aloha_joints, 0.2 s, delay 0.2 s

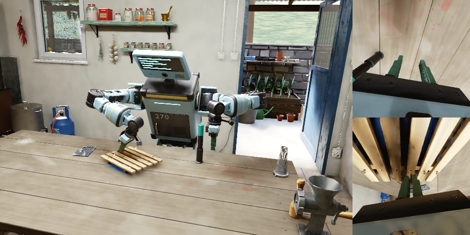R joints 128 29 -113 114 -87 101 2, 410 -214 73, -14 -51 -85, 98 -18 -5, 8. L joints 146 66 -111 117 -80 88 139, 449 332 172, 0 0 -100, 100 0 0, 44. Torso joints 358. Base. Camera 1818 453 691, -94 -22 -26, -24 97 3
[2.540, 1.144, -1.934, 2.034, -1.394, 1.528, 2.422, 0.40, 2.239, 0.507, -1.979, 1.982, -1.515, 1.763, 0.043, 0.08, 0.358, 0.000, 0.000, 0.000]

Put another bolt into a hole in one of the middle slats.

[2.540, 1.144, -1.934, 2.034, -1.394, 1.528, 2.422, 0.40, 2.215, 0.497, -1.990, 1.968, -1.538, 1.750, 0.030, 0.00, 0.358, 0.000, 0.000, 0.000]
